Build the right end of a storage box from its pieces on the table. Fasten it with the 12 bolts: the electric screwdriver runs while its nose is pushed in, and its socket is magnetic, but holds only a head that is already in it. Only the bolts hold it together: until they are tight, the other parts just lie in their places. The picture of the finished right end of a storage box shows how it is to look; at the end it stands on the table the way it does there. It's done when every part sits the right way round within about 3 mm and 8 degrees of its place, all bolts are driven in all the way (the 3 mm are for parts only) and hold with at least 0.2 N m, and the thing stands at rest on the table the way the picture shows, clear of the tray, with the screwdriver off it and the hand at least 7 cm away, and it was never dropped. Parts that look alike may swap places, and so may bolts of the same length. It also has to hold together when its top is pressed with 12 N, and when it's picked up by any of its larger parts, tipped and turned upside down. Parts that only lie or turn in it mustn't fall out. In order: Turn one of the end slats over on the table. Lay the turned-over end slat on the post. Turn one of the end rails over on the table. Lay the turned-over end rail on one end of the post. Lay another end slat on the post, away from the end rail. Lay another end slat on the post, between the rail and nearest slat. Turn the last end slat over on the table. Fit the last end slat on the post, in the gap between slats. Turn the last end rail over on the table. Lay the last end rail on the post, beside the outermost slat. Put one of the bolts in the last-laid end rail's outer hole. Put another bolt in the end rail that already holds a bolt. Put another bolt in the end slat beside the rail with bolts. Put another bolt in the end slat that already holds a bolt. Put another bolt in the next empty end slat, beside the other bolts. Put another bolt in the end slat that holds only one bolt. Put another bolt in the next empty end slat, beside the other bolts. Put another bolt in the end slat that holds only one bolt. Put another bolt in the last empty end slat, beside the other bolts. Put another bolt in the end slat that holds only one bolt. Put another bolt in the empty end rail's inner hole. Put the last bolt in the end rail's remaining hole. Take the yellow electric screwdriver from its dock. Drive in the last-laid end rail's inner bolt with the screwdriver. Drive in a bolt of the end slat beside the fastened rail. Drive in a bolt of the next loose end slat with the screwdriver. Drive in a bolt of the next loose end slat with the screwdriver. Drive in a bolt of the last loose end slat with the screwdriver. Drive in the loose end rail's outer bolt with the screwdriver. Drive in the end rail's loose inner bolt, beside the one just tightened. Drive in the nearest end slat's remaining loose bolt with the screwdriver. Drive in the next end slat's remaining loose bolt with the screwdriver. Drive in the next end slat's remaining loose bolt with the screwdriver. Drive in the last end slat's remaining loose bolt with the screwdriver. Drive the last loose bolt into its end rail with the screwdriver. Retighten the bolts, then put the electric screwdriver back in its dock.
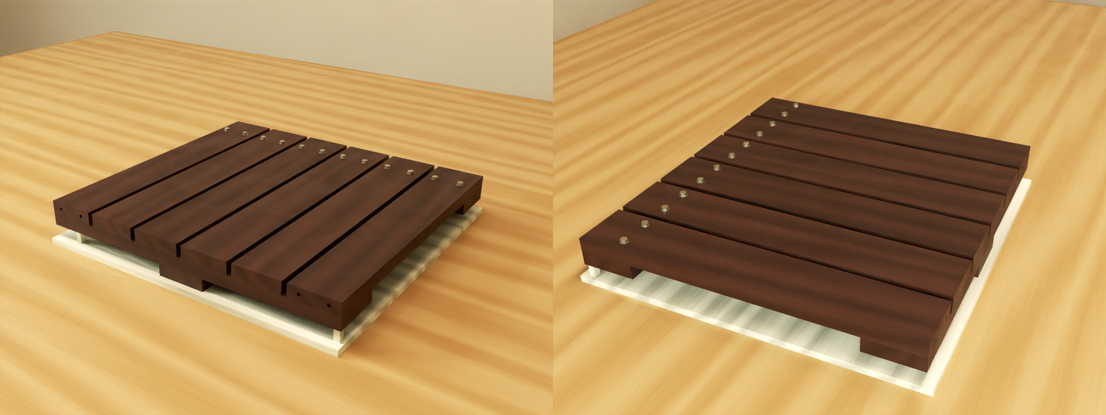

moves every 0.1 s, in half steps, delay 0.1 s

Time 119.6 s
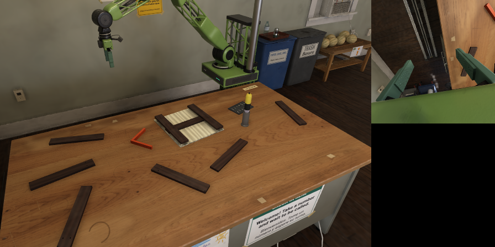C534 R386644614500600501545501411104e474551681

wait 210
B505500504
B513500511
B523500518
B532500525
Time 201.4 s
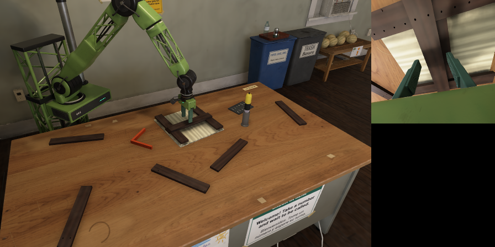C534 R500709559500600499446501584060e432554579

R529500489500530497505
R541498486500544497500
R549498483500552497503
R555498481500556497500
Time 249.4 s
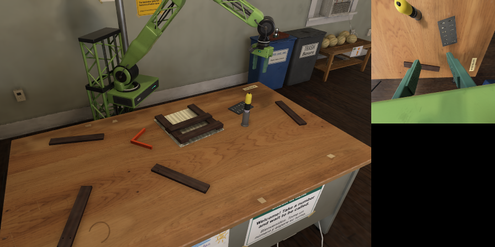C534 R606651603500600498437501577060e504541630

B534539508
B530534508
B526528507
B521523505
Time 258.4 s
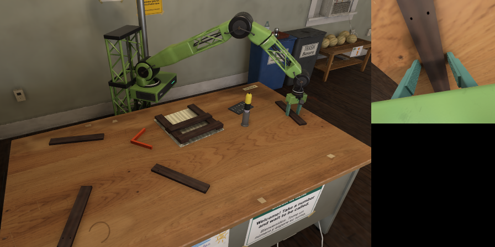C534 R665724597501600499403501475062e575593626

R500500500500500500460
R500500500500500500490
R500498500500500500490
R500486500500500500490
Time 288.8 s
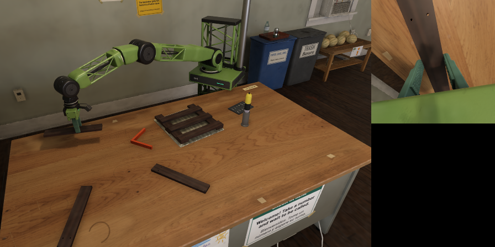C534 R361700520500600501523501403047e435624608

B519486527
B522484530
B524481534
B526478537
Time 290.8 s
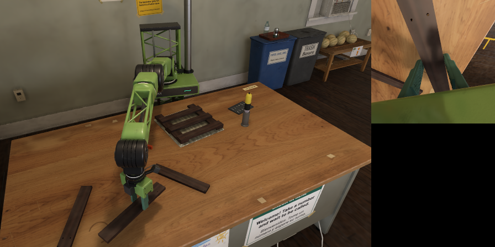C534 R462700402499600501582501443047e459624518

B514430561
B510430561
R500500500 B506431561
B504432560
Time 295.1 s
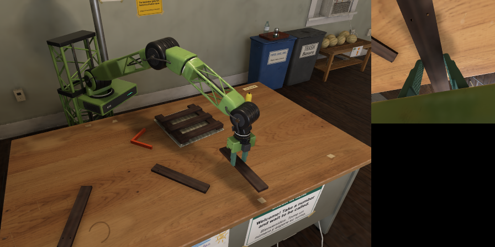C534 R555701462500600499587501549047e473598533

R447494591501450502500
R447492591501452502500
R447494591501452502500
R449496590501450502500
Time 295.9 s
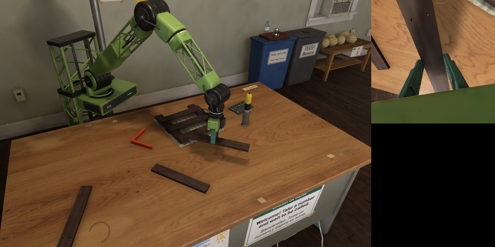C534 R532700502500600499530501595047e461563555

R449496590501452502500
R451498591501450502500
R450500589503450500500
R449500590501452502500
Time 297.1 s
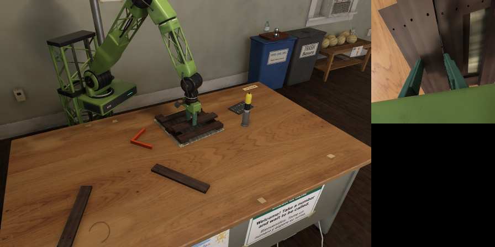C534 R506708548500600499445501583047e455545578

hold
hold
hold
hold
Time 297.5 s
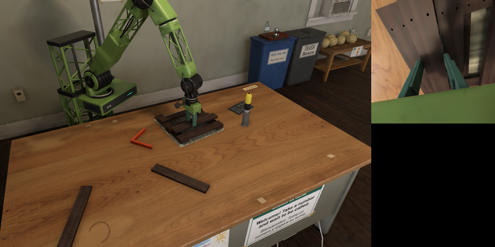C534 R506708548500600499445501584047e455546577

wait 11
R501512502502500499500
R503526500
R503530500
R501522502
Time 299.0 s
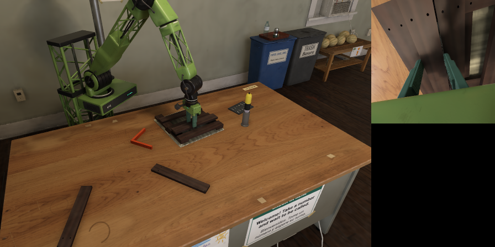C534 R506711548500600500445500584047e456547576

R500512503
R500504500
R500500500
hold
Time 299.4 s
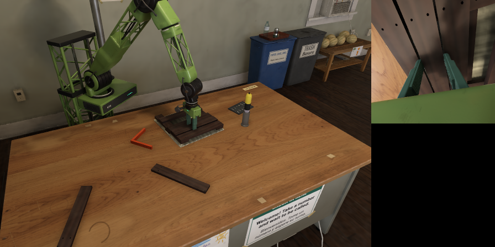C534 R506714548500600500445501584047e458549575

hold
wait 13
R500500497
hold
hold
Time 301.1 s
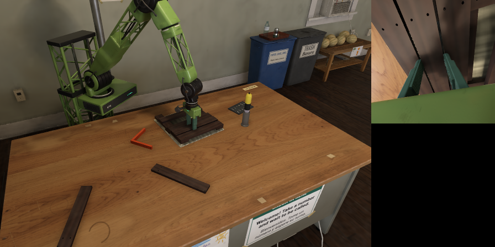C534 R506715548500600500445501584047e458549575

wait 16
R500502500
hold
R500502500502500499514
R500502500502500499505
hold
hold
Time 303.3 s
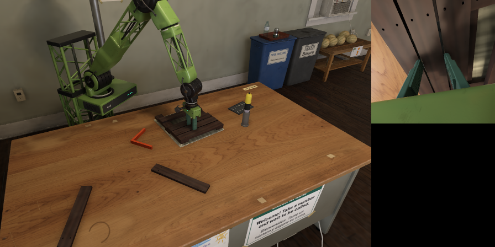C534 R506714548501600500445501584055e458549575

R500504500500500500506
R500494500
R500478500500500500508
R500470500
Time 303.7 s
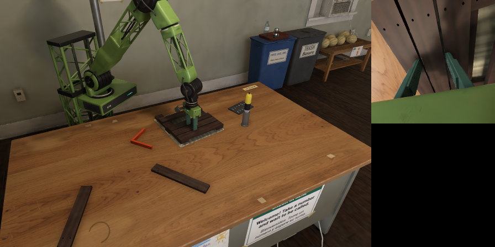C534 R506714548501600500445501584057e458549575

R500468500
R499480498
R497490500
hold
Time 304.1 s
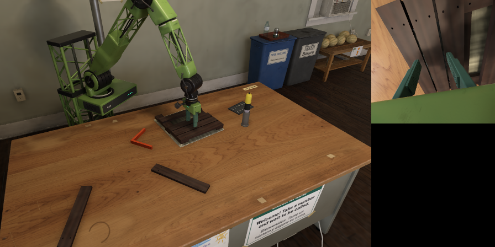C534 R506708548501600500445501584060e454545577

hold
hold
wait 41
B499499498
B497496490
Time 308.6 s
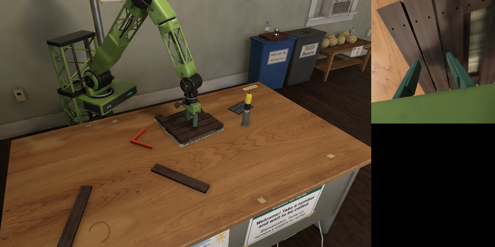C534 R506708548501600500445501584060e454545577

R500500500 B493490477
B489484464
B486477452
B484472442
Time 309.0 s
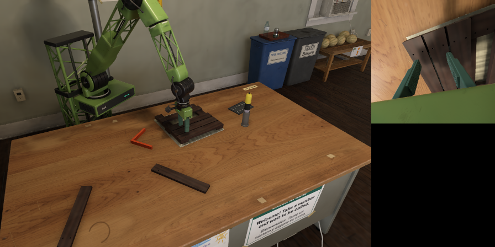C534 R492708532501600500452501588060e445545568

B482468435
B482465430
B484462426
B487461425
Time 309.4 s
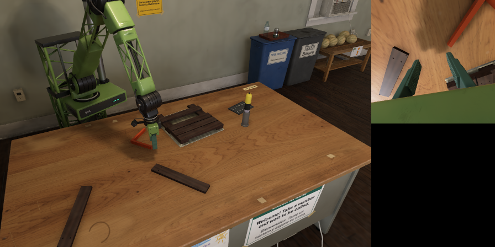C534 R453708495501600500471501596060e416545542

B489462428
B491464434
B494468441
B497473449
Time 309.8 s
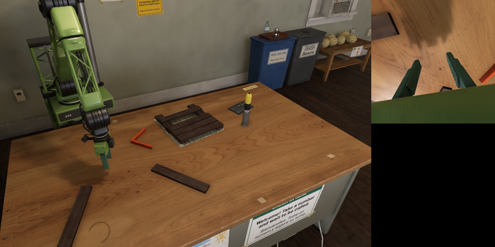C534 R405708463501600500492500600060e378545516

B499479460
B499486473
B499493487
hold
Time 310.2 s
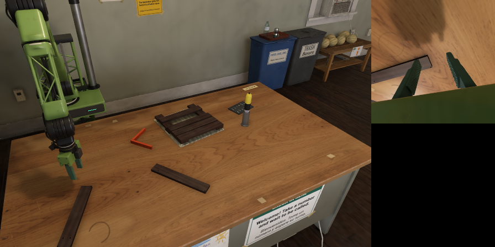C534 R380708449501600500503500600060e355545503

hold
hold
hold
hold
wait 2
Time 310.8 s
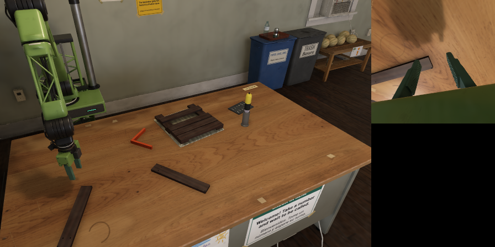C534 R380708449501600499503501600060e354545503

hold
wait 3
R502500489500494500504
R508500470500482497500
R512500448500468497500
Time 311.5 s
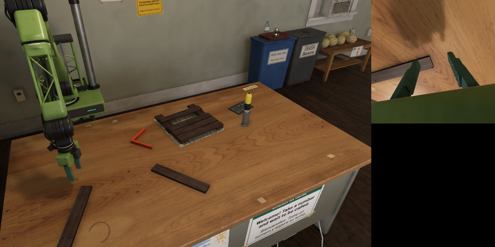C534 R380708448501600499499501600064e354545503

R514496429499456496500
R517498420501450494500
R519500413501446494500
R520500410501444494505
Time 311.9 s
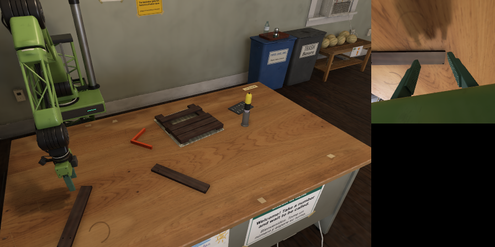C534 R384707432504600501466500594064e353551496

R517498410503444493500
R516496408504444495500
R518496411502444496503
R516496412502444496505
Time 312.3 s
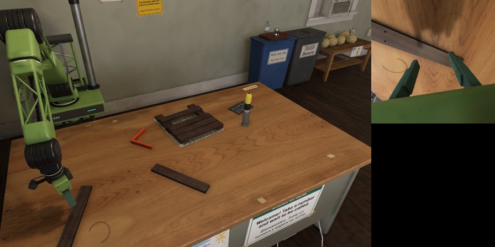C534 R388706412506600507429500571072e353561485

R514498412504446495500
R513500410505446497503
R515500411503444498500
R516500412503446498503
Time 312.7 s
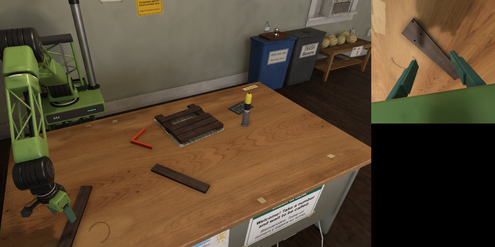C534 R391706392505599513406500535077e355575474

R516498418503450498500
R511500433503458498500
R507500451503470500500
R504502470501482502500
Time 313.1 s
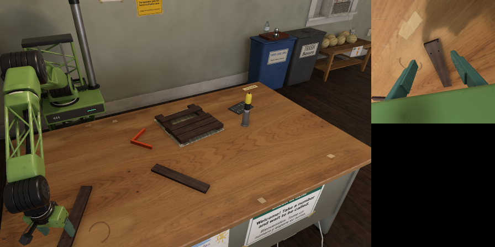C534 R394705376501599517400501501079e357591464

R502502489
hold
hold
hold
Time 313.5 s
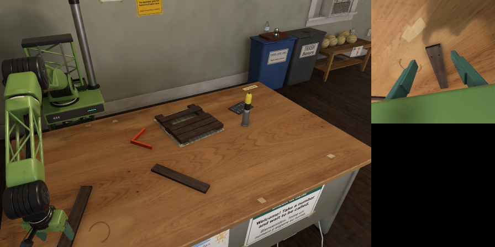C534 R394706373500599517400500495079e358596462

hold
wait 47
R500500500499508498500
R500502500496518498500
R500504500493532500500
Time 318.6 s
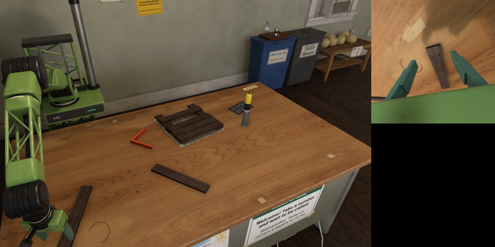C534 R394706373501599516400501500079e358596462

R500504500490544503500
R500504500490550503500
R501502502488552504500
R500506503489554505500
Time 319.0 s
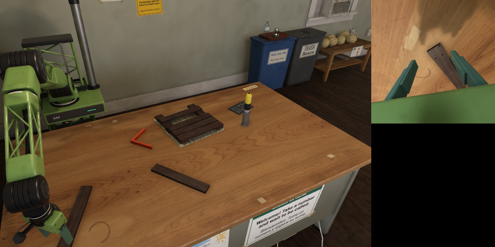C534 R394707373504600508406501533079e357591464

R500504503489556505500
R497504500490554507500
R497504502491554509503
R495506503491554509500
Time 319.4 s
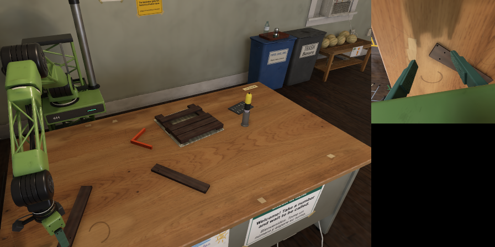C534 R393708374500600499427501569079e358586467

R495504503493554510495
R495504503494554512500
R495506506494556512495
R496504508496556512500
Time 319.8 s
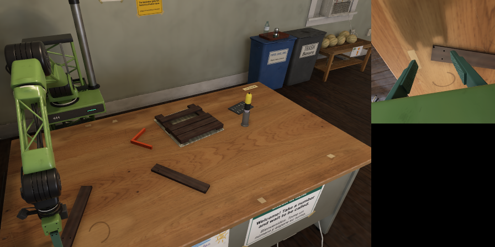C534 R392709375491600496461501592076e360585469

R496504508496554512500
R496506508499554513500
R495504511501554512500
R497504510502554513500
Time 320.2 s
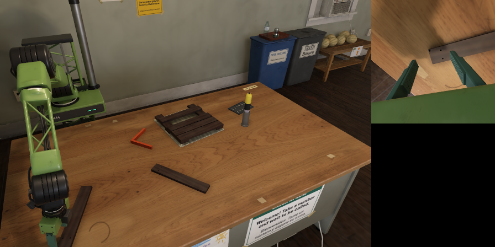C534 R391709377481598500503501600077e364588468

R495504511502556513500
R495506511504556512500
R496504512505554511503
R499504513508554511500
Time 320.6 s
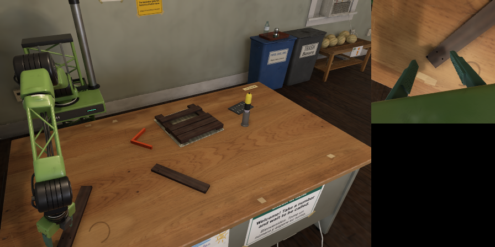C534 R390710379474596511544501590077e366594466

R500504514508554511496
R500504514509554509500
R500502514510554507500
R503504510510554507500
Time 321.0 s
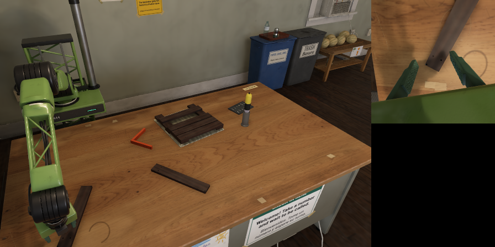C534 R390711383475593527576501565075e366601462

R506504513512554506500
R506502515512554504500
R505506511511554502503
R506514508511548502503
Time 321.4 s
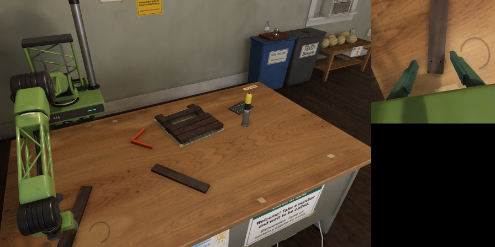C534 R392712385486589543596501528075e363608457

R506532505508536501503
R505542504506522501496
R501536502
R500526500
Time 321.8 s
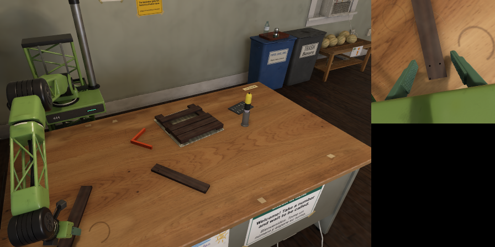C534 R393718387496587550600502505074e360614454

hold
hold
hold
hold
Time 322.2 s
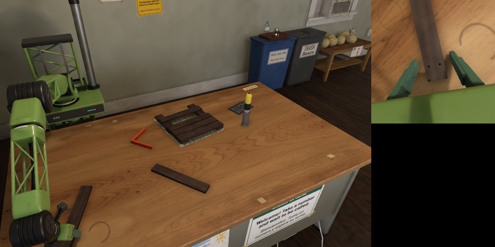C534 R393721387496587550600501505074e360616453

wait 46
R500502500500500500484
R500508500
R500514500500500500484
R500512500
